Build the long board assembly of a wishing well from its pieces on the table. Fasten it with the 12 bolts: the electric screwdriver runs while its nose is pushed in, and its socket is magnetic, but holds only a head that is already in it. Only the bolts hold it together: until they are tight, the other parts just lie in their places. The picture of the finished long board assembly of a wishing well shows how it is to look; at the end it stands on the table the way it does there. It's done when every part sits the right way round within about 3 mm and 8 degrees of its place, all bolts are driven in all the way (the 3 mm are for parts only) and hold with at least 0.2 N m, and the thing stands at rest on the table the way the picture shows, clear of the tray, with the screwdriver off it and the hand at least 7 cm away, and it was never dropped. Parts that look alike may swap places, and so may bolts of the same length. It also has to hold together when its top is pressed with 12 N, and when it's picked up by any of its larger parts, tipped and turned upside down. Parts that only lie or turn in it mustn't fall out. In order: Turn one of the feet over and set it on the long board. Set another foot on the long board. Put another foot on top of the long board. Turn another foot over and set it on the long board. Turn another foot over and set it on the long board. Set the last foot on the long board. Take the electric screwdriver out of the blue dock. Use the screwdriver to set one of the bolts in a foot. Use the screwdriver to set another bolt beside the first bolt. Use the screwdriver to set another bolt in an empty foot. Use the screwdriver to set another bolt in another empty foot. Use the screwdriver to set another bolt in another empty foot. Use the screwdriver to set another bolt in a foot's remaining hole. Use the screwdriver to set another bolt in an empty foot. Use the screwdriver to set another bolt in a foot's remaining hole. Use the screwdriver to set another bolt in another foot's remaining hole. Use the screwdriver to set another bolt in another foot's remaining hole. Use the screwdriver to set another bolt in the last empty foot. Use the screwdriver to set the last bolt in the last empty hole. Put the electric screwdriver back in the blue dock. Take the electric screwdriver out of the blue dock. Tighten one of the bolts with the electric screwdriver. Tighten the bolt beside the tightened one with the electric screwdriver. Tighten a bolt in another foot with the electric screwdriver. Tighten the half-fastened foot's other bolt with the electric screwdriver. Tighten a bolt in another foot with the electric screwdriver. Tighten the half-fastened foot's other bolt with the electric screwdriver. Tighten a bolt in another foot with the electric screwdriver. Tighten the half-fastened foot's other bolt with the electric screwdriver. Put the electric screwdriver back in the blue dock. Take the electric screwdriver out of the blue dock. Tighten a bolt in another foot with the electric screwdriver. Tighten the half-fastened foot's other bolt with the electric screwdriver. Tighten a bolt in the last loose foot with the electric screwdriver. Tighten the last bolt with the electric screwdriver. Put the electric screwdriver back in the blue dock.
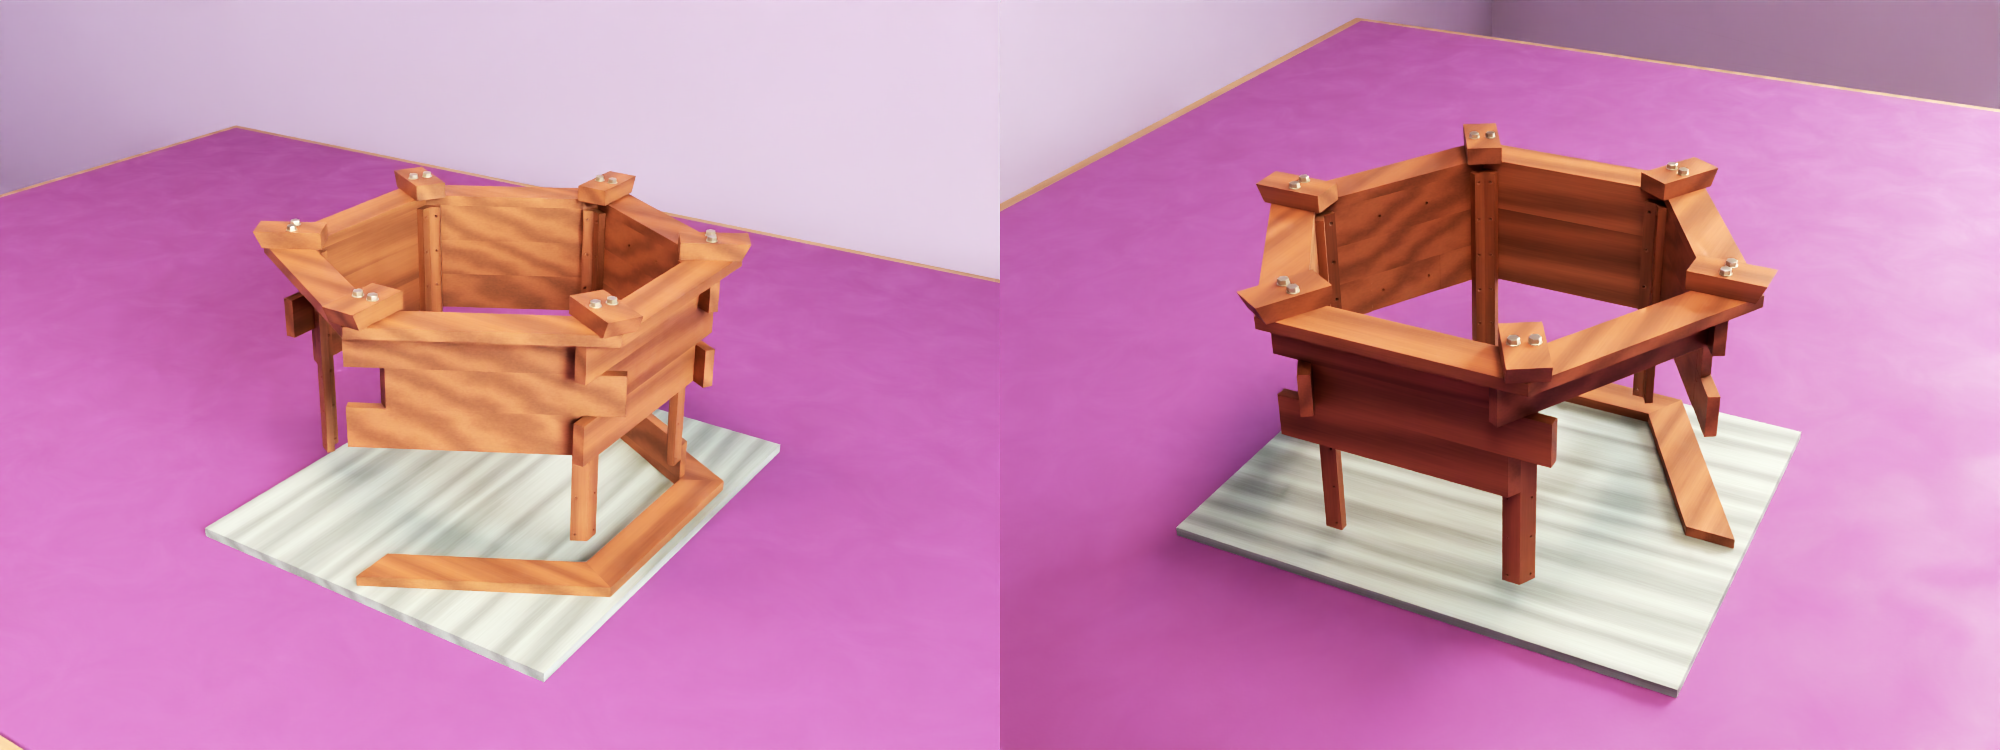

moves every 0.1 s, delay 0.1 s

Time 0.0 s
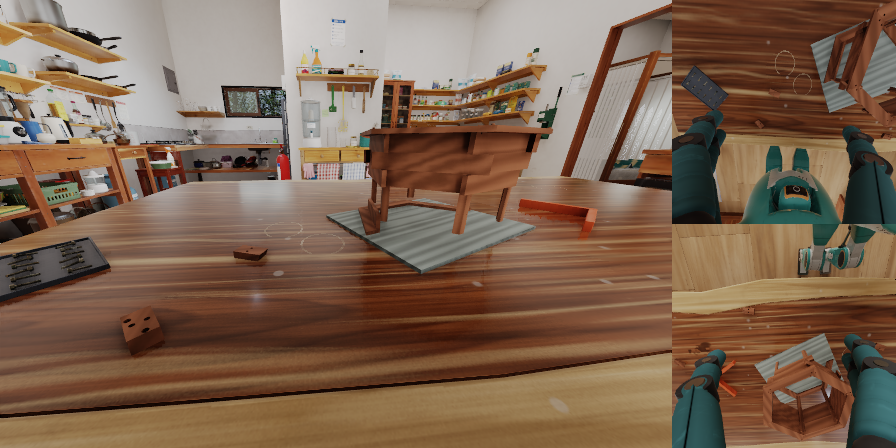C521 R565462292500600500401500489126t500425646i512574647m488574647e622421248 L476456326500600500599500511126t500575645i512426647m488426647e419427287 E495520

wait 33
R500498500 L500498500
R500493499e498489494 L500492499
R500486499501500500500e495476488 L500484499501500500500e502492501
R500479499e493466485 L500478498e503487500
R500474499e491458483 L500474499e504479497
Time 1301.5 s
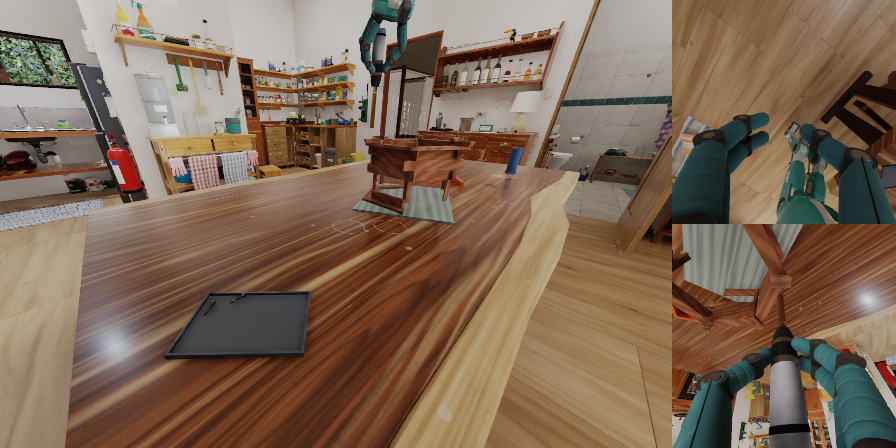C526 R523469416485586548403497476020t500481645i512516646m488518646e568423322 L351485189500600500520500598033t500526646i512476647m488476646e398446134 E456525

B499501510
B498502521
B497504534
B496505545
B496505554
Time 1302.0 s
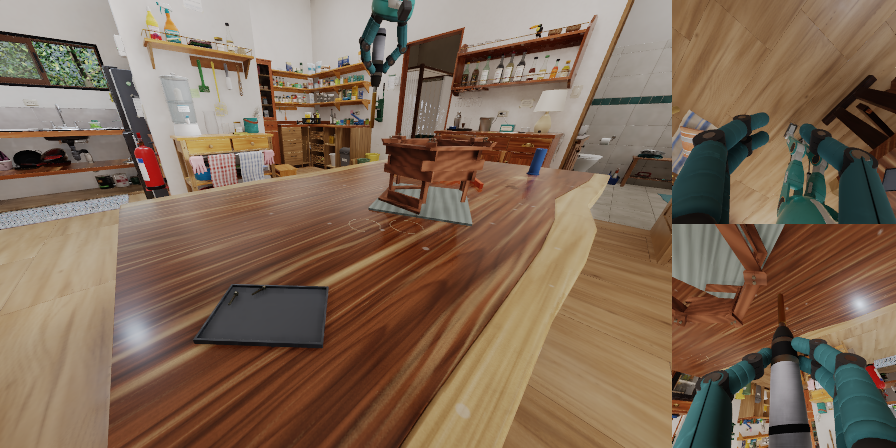C526 R523469416485586548403497476019t500481645i512516646m488518646e570423322 L351485189500600500520500598033t500526646i512476647m488476646e397446136 E456525

R500499499 B495506562
B494506568
B493507572
B493507576
B493508578
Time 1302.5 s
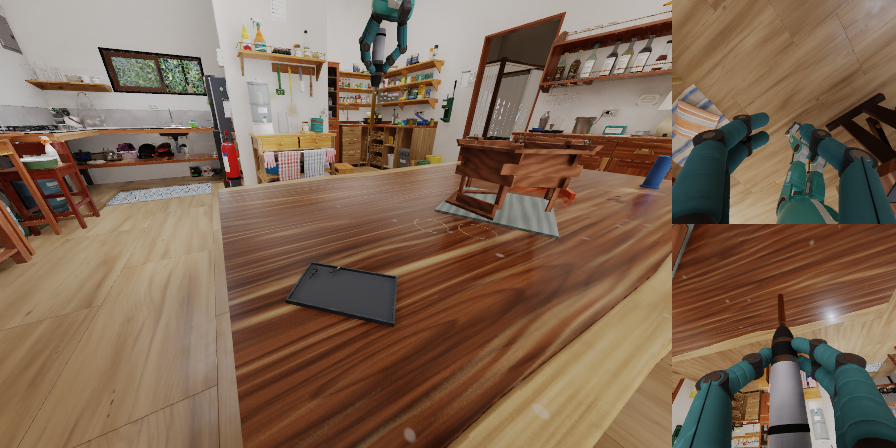C526 R523469416485586548403497476019t500481645i512516646m488518646e572423321 L351485189500600500520500598033t500526646i512476647m488476646e396446138 E456525

B494507575
B494507574
B494506567
B495506561
B496505553
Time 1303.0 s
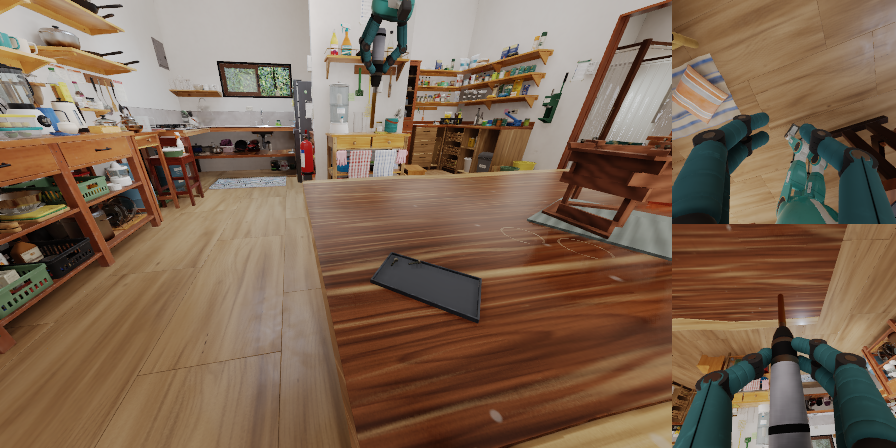C526 R523469416486586548403497476019t500481645i512516646m488518646e571423322 L351485189500600500520500598033t500526646i512476647m488476646e397446137 E456525

B496504543
B497503532
B498502521
B500501509
hold
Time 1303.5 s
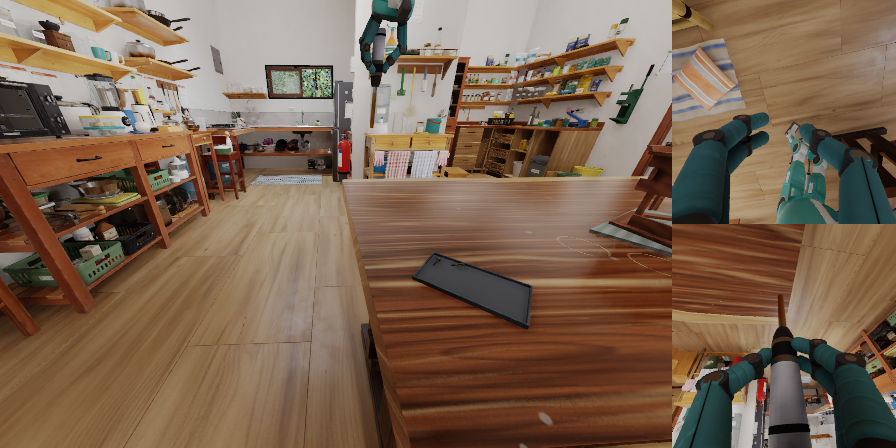C526 R523469416485586548403497476019t500481645i512516646m488518646e569423322 L351485189500600500520500598033t500526646i512476647m488476646e398446135 E456525

hold
hold
hold
hold
hold
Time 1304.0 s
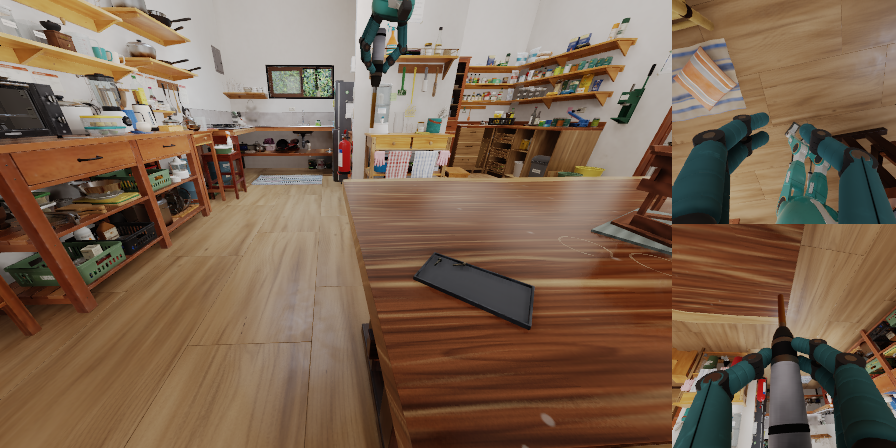C526 R523469416485586548403497476019t500481645i512516646m488518646e569423322 L351485189500600500520500598033t500526646i512476647m488476646e398446134 E456525

hold
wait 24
R501493497500501500500
R501485492499504500500
R504492482497510500500
R509509471494516500500
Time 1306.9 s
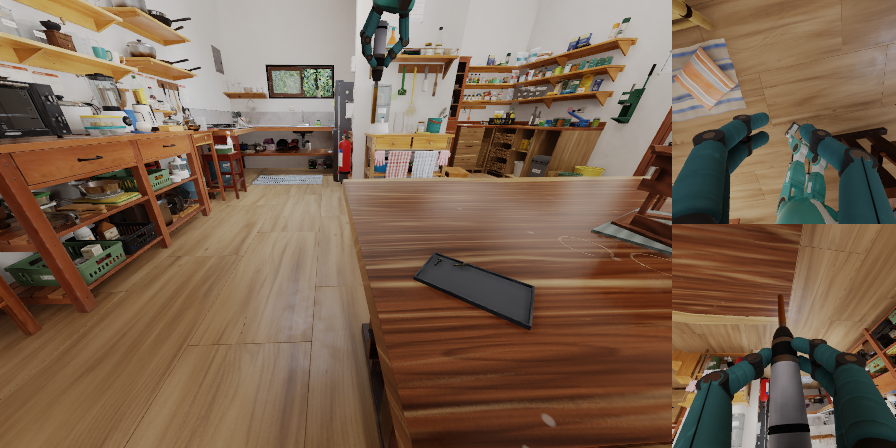C526 R524465413487587548402496481019t500481645i512516646m488518646e569422321 L351485189500600500520500598033t500526646i512476647m488476646e398446134 E456525

R515522466491520501500
R518527466488521502500
R522530466486521504500
R524530468485519505500
R525528472485516506500e530523502
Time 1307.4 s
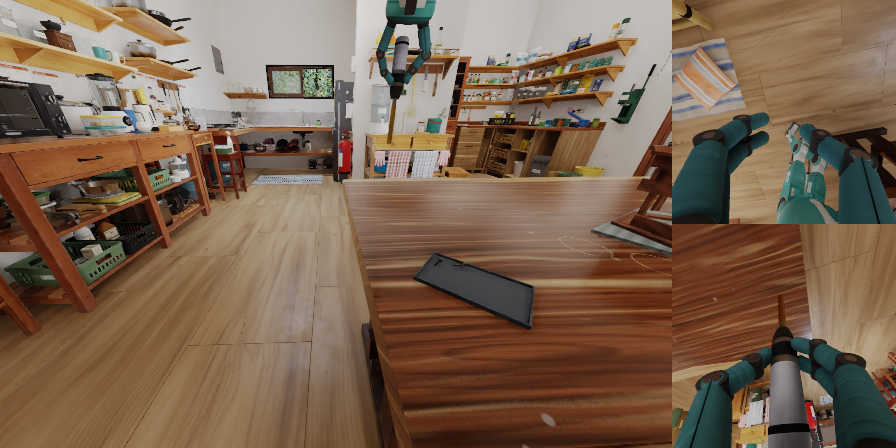C526 R533479395499595532402493519019t500481645i512516646m488518646e579421318 L351485189500600500520500598033t500526646i512476647m488476646e398446134 E456525

R523523478487512506500
R521522481488510506500e519513497
R521523481487509506500e508493490
R524523480487509508500
R527526480486509509500
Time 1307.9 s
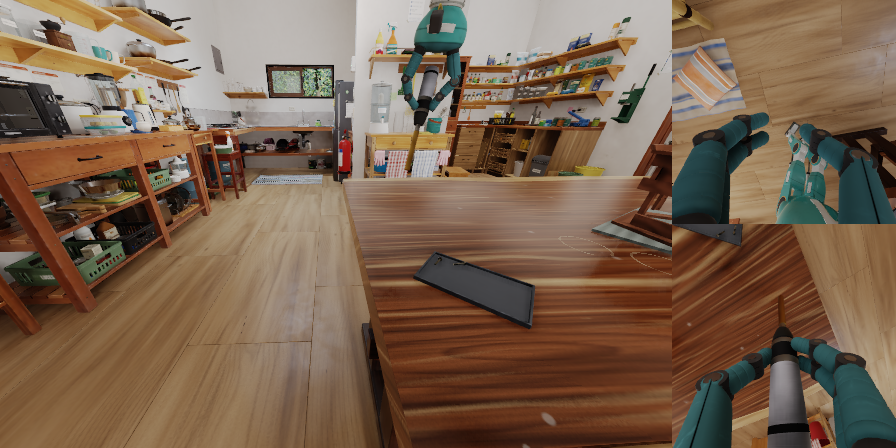C526 R546492383492599508410489541019t500481645i512516646m488518646e591428317 L351485189500600500520500598033t500526646i512476647m488476646e398446134 E456525

R529531480484509511500
R531533480484508512500
R532534478485507512500
R530535477485506512500
R528536477485505513500
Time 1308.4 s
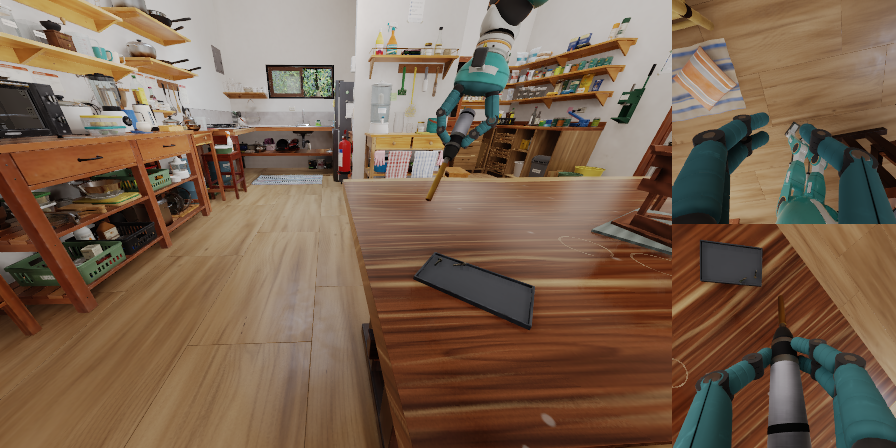C526 R561510371471594483420485558019t500481645i512516646m488518646e595428313 L351485189500600500520500598033t500526646i512476647m488476646e398446134 E456525

R524535480486504513500
R521532483488503511500
R516530487490502509500
R511526491492501507500
R507521494494501504500
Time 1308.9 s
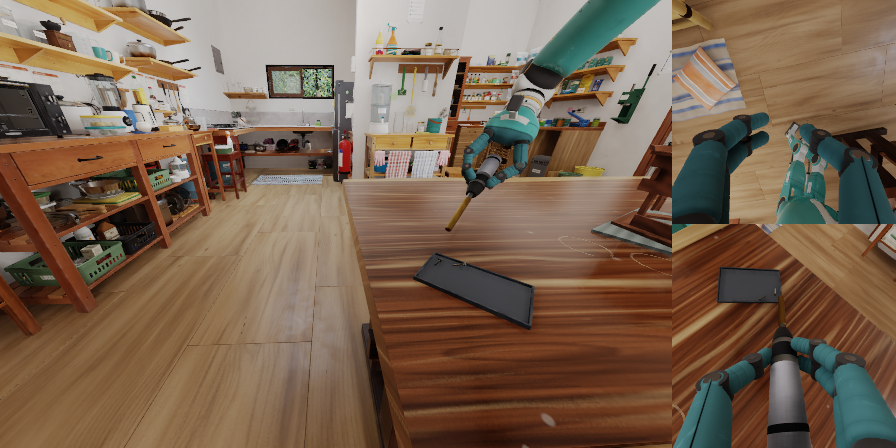C526 R572528362450580465427484566019t500481645i512515646m488518646e598439319 L351485189500600500520500598033t500526646i512476647m488476646e398446134 E456525

R503516497
R500510498500500500500
hold
R500500500
hold
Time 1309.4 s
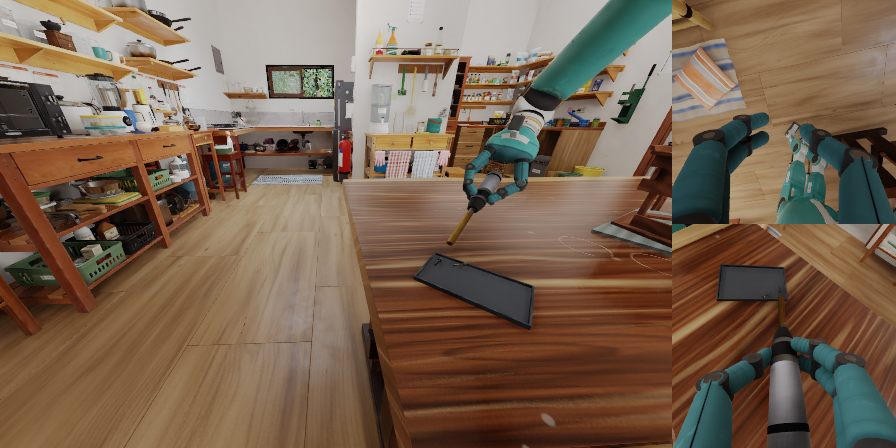C526 R573534360448577463428484567019t500481645i512515646m488518646e598446321 L351485189500600500520500598033t500526646i512476647m488476646e398446134 E456525

hold
hold
hold
R500499500500500501500
hold
hold
hold
hold
hold
hold
hold
hold
hold
hold
hold
hold
Ri500484493
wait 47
R498500498
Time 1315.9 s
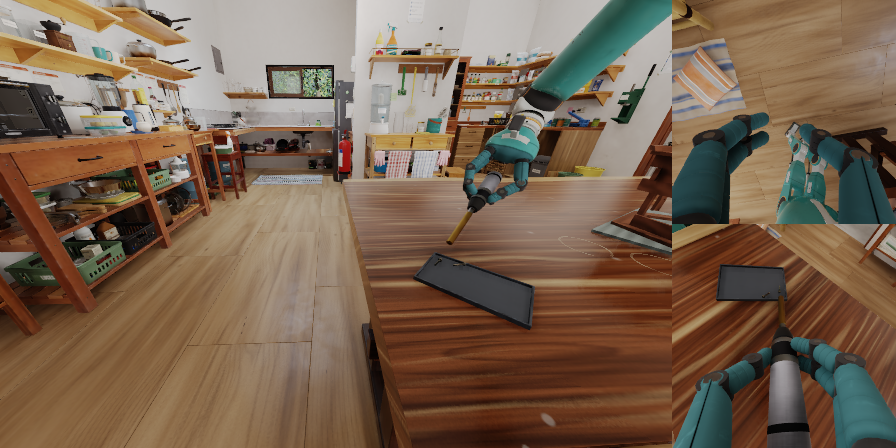C526 R573534361448577463428484567019t500481645i512515646m488518646e598446321 L351485189500600500520500598033t500526646i512476647m488476646e398446134 E456525

R496501495
R494502493
R493503492
R493504492
R494505493
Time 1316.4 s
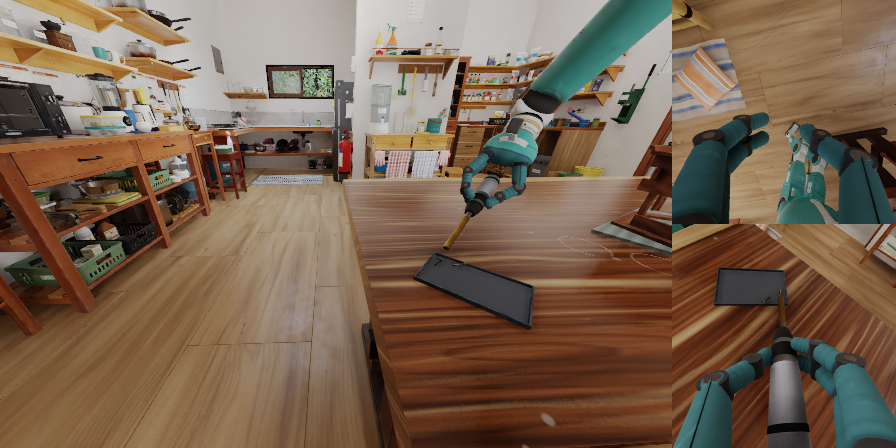C526 R570535357448577463428483567019t500481645i512515646m488518646e598444321 L351485189500600500520500598033t500526646i512476647m488476646e398446134 E456525

R495505495
R496504497
R497503497
R497502497
R498502497
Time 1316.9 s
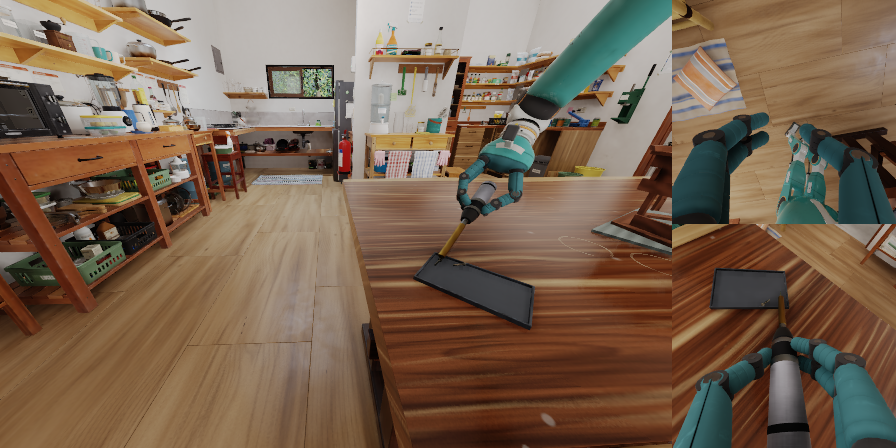C526 R568538355448577463428483567019t500481645i512515646m488518646e598444320 L351485189500600500520500598033t500526646i512476647m488476646e398446134 E456525

hold
R500501499
R499501499
R499501499
R499500499
